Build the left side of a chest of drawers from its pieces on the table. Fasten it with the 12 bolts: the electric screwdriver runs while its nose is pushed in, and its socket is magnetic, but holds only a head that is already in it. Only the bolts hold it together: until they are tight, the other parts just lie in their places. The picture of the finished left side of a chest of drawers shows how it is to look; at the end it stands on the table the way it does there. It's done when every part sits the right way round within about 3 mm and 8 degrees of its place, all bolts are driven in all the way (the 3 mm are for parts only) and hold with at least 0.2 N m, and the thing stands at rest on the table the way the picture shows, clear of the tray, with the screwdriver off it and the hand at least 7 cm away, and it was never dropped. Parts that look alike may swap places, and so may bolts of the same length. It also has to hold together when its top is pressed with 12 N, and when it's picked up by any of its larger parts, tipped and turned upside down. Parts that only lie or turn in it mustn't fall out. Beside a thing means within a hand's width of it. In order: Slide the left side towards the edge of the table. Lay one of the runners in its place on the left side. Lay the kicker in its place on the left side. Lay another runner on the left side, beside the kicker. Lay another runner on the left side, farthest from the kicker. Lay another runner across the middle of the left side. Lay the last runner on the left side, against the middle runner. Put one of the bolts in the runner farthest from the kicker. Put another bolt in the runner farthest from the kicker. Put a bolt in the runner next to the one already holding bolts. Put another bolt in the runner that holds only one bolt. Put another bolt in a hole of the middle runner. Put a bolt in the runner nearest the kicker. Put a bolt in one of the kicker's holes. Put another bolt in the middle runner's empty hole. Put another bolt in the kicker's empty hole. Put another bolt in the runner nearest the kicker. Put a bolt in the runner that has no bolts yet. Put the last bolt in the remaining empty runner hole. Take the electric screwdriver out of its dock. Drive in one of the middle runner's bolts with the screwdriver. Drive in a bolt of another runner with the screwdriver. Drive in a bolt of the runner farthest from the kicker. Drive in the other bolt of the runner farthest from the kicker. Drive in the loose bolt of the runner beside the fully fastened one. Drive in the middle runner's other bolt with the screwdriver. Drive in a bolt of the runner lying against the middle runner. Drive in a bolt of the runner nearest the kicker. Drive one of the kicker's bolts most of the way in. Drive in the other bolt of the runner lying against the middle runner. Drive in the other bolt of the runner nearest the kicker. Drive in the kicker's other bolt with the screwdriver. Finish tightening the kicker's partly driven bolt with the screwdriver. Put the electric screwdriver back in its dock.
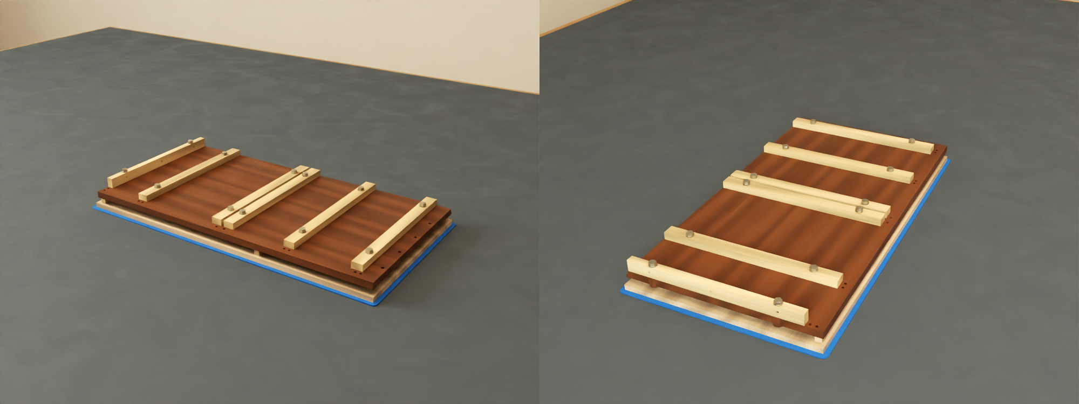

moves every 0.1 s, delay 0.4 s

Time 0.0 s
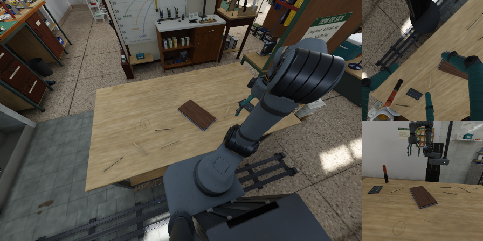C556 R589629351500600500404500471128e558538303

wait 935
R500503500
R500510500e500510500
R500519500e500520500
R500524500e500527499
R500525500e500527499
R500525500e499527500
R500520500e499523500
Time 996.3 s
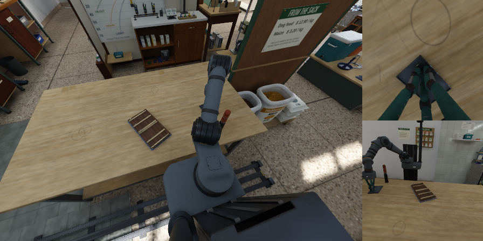C556 R555690418507600504586492551011e540576374

hold
hold
hold
hold
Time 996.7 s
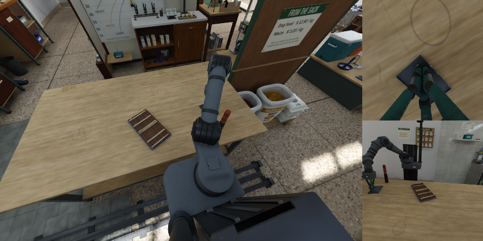C556 R555690418507600504586492551005e540576374

hold
hold
hold
hold
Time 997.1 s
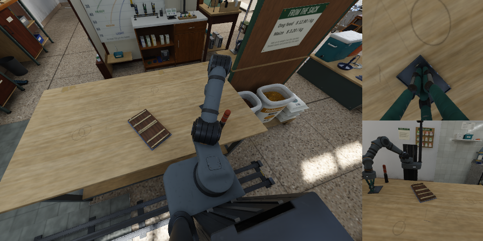C556 R555690418507600504586492551004e540576374

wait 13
R500498499
R498491498
R494484495500499500500
R485480488499493500500
R477480481498485500500
R471483477496473500500
R468488475494463501500
R468492475493459502500
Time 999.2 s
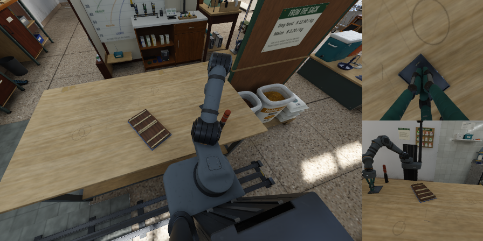C556 R552684415506600504584492554004e537570370

R469494476493459503500
R469495476494459505500
R469495475494459506500
R470496475493459507500
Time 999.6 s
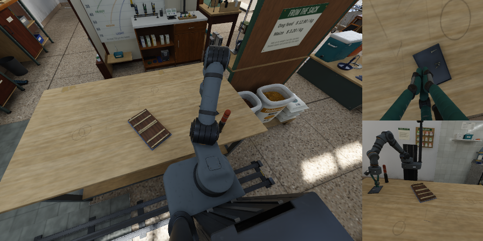C556 R539678405505600501548497588004e530561365

R470496475493460509500
R469497476493460511500
R469497476493461512500
R468498473493461514500
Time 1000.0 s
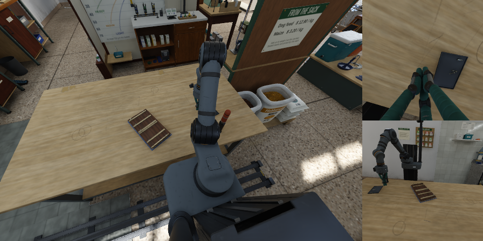C556 R528676396500600495497505600004e525557362

R468498472493462516500
R468498473493463518500
R466498474493464519500
R465498475494465522500
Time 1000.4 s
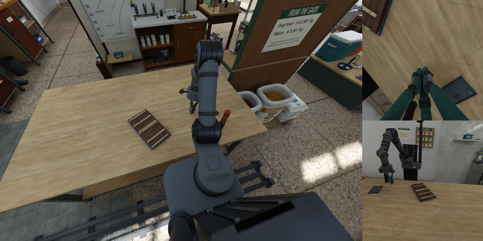C556 R514675385492598482440509580004e521557361

R465498473494466524500
R465497471494468527500
R464498469494470529500
R463499470494472531500
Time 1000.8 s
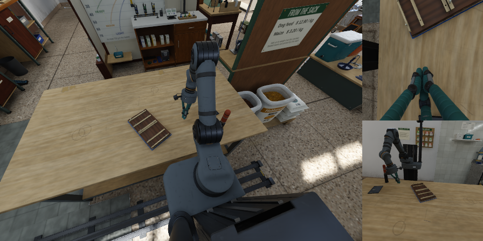C556 R500674374482592466407495536004e518560364

R463499471494475532500
R462499470493477535500
R462498470493480536500
R461500469493484537500
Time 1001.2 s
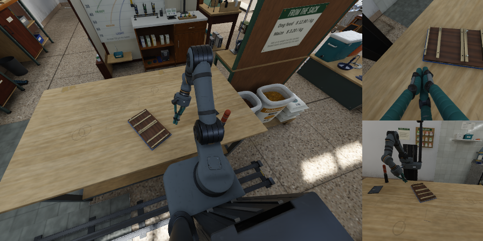C556 R485673361468579447409458492004e514567369

R461503468493487535500
R463509471494492528500
R468514475496496519500
R479516483498499510500
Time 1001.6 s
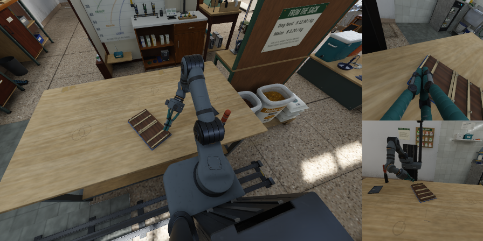C556 R469672348456553427448419473004e507583377

R489516492500500503500
R497510498
R499504500
hold
